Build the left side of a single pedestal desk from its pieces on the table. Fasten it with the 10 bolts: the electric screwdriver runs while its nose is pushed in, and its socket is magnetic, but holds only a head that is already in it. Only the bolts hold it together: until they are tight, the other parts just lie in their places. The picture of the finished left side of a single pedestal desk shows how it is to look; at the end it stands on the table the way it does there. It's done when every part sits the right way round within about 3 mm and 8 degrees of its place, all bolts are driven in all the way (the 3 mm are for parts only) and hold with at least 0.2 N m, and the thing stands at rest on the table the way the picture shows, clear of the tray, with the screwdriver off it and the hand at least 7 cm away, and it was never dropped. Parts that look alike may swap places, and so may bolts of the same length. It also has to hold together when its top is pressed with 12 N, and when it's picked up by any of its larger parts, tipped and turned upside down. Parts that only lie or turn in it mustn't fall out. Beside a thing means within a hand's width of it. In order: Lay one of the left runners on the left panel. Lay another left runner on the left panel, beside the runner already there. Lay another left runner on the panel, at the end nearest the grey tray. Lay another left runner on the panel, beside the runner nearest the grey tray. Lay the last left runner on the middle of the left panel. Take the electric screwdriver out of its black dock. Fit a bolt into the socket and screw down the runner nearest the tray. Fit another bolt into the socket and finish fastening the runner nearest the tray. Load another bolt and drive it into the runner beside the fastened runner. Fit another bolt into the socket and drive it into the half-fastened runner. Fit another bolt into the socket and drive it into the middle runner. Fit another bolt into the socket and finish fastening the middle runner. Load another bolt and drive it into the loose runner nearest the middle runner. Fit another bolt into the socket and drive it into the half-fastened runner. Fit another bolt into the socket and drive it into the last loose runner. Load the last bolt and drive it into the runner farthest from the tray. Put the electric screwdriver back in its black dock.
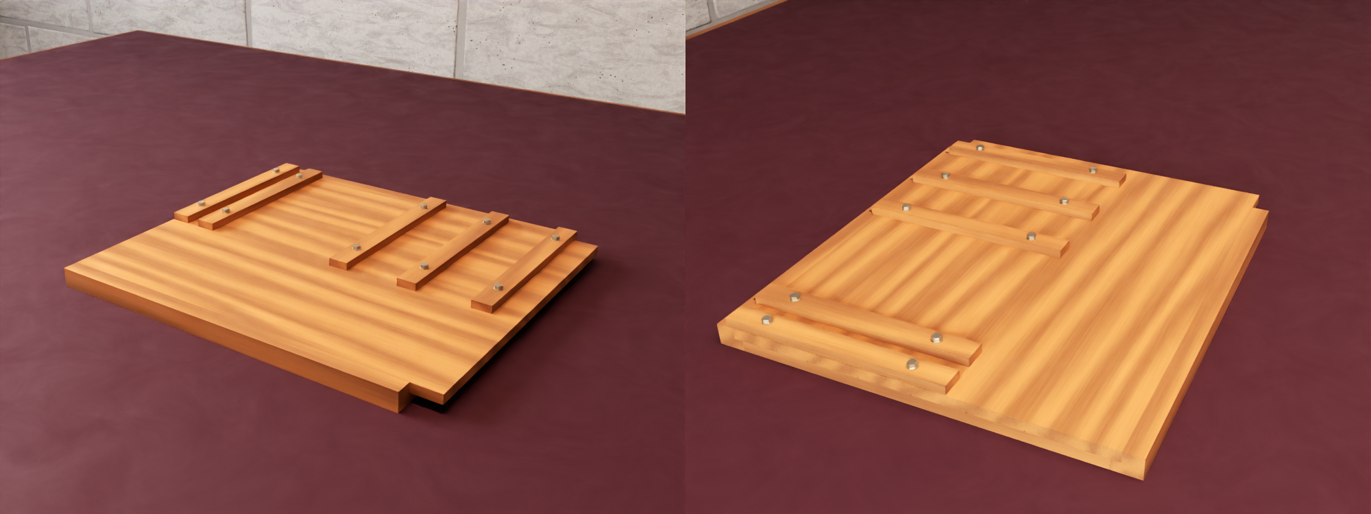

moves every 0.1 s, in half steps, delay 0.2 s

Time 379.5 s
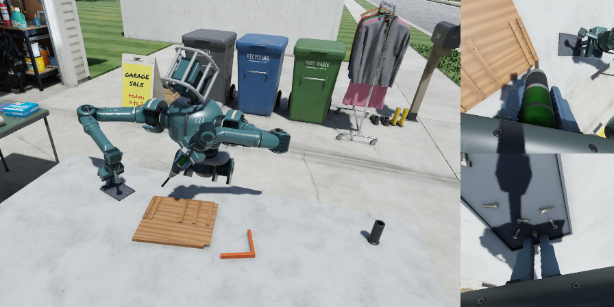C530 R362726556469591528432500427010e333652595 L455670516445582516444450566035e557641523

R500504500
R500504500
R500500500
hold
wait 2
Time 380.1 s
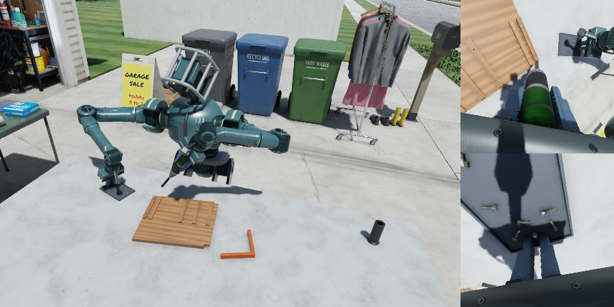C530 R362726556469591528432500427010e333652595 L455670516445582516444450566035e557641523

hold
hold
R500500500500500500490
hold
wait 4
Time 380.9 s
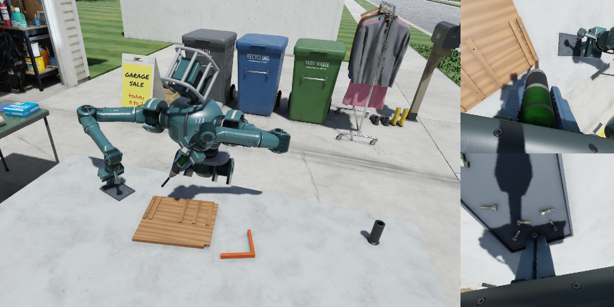C530 R362726556469591528432500427002e333652595 L455670516445582516444450566035e557641523

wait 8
R500498500
R500494500
R502486501
R507478498501500498500 L502496501
R517472493498498493500
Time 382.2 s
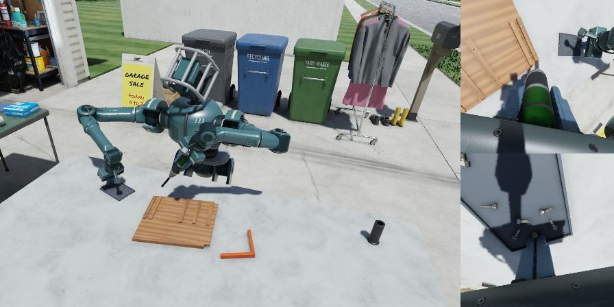C530 R362725556469591528432500427002e333652596 L455670516445582516444450566035e557641523

R530468485496494488500 L501496498
R548470478493490483500
R565474470493488478500
R578480463490486473500
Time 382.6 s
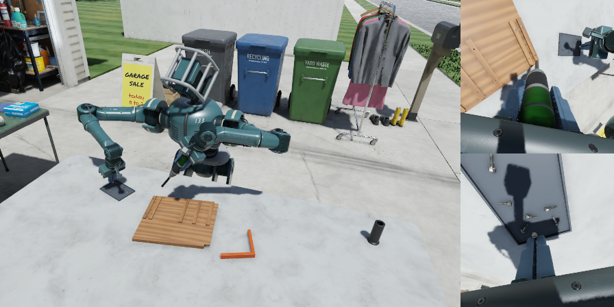C530 R368719554476594524435503424002e334650595 L455670516445582516444450566035e557641523

R586482458487484470500
R594482454486482468500e514492467
R599482451484482465500
R602482450482482466500
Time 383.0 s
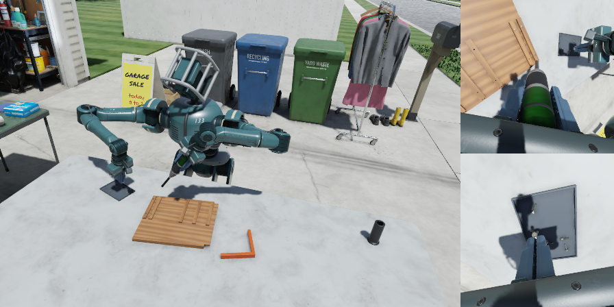C530 R386715545493599515446509416002e336648588 L455670516445582516444450566035e557641523

R600482454479482468500
R596480455479482469500e518500466
R593480456480482472500
R586484458481484475500
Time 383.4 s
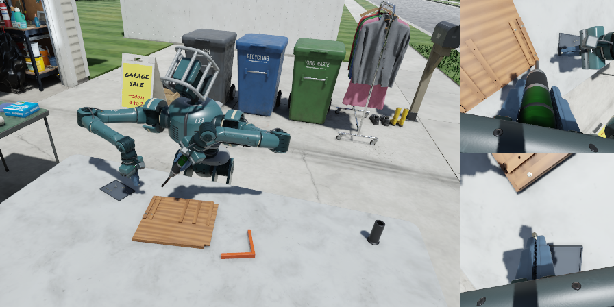C530 R407710535515599501460508409002e340649580 L455670516445582516444450566035e557641523

R578488463484488478500
R567492470487490483500
R552496478489494488500
R537498483494496494500
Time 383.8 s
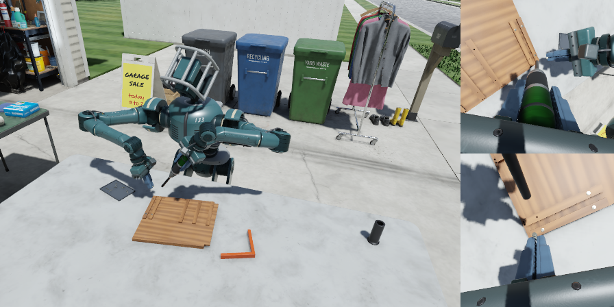C530 R424708527531595493470503405002e345650572 L455670516445582516444450566035e558640523

R524500491497498497500
R511502498
hold
R500500500
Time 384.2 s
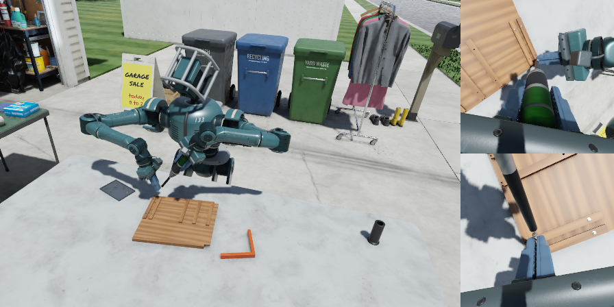C530 R430708525534594491472501404002e348651569 L455670516445582516444450566035e558640523

hold
hold
R500500500
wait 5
R500498500
R503496499
R505492498
R505490498
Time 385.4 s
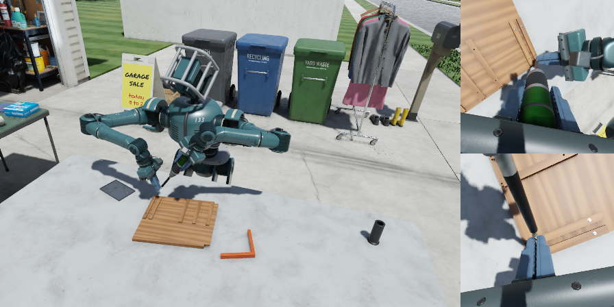C530 R430707525534594491472501404002e348651569 L455670516445582516444450566035e558640523

R504490499e505488498
R504492499
R503494499
R503494499
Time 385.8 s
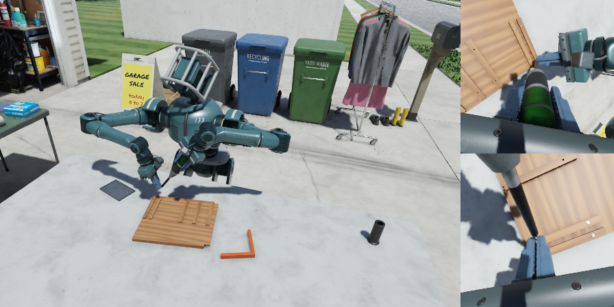C530 R431706524534594491472501404002e349649568 L455670516445582516444450566035e557641523

R504496499 L500498500503496499500
R504494499 L500500500507488498500
L500502500518474496500
L500502500530454491500
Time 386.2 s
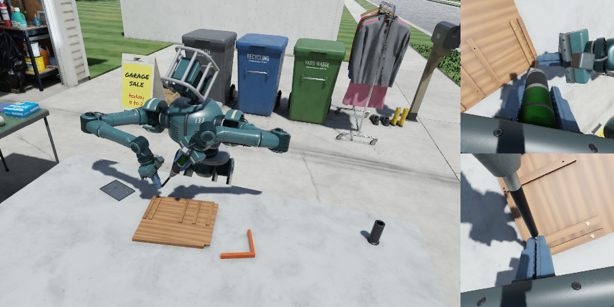C530 R432705524533594491472501404002e349649568 L456670515445582516441449562035e557640523

L500502500539442490500
L500502500542438489500
L500502500542438489500e504484508
L500500500542438489500
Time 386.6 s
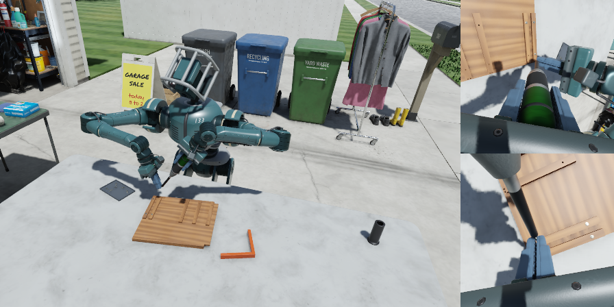C530 R432705524534594491472501404000e349649568 L456670515445582516421443521035e558639524

R502498501 L499500502542438489500
L499500502540438488500
L499500502537442490500e503484510
R502498501 L502500501534450493500
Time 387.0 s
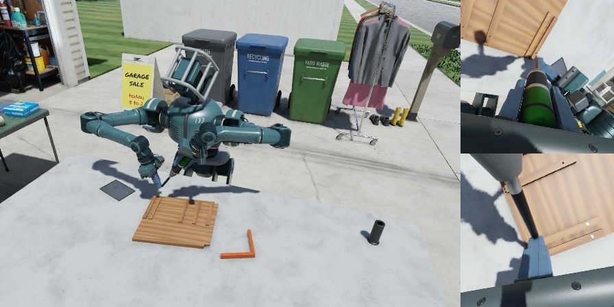C530 R432705524534594491472501404000e349649568 L456670516446582516419453467035e558636525

L500498500525464496500
L500498500511482498500
hold
hold
